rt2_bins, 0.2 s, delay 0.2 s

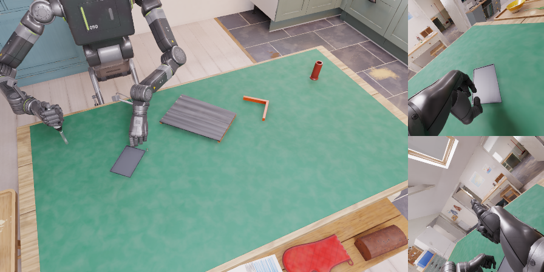R 529 -218 1071, 17 98 5, 98 -18 9, 0, tips 65 95 80, 22 38 69, 5 37 70, -11 34 67, -28 42 72. L 562 -26 816, -6 -16 -99, -93 36 0, 3, tips 18 -34 106, 18 -60 108, 6 -43 74, -10 -40 66, -21 -39 60. Base. Camera 1432 -67 1826, -60 25 -76, 38 92 1

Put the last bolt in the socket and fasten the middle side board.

0 128 128 128 128 128 128 255 128 128 128 128 128 128 128 128 128 128 128 128 128 128 128 127 127 117 128 128 110 246 128 128 128 128 128 128 128 128 128 128 128 128 128 128 128 128 128 128
